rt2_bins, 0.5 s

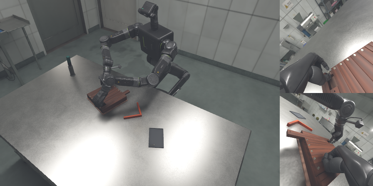R 572 74 36, 22 28 -93, 60 72 36, 0, tips 34 68 98, 21 43 63, 5 40 64, -10 38 59, -22 37 55. L 720 221 58, 0 0 -100, -100 -9 0, 4, tips 13 -33 125, 18 -59 125, 7 -45 69, -10 -42 62, -22 -41 56. Base. Camera 1042 1152 1059, -43 -59 -68, -81 59 1

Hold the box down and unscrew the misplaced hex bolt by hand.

0 128 128 128 128 128 128 255 128 128 128 128 128 128 128 128 128 128 128 128 128 128 128 128 128 128 128 128 128 255 130 118 128 129 137 127 128 128 128 128 128 128 128 128 128 128 128 128
